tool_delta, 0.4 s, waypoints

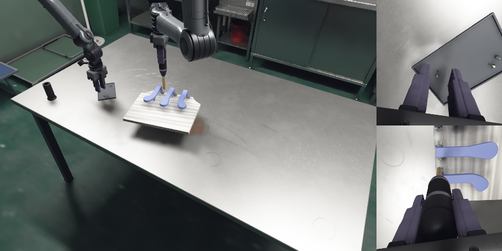R -114 623 1127, -1 100 0, -14 0 -99, 36. L -462 846 1209, -5 100 4, 50 -1 86, 28. Base. Camera 900, 1 68 74, 100 -1 0

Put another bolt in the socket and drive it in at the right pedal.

R500500499500500500464 L498501514501501500500 B500500500
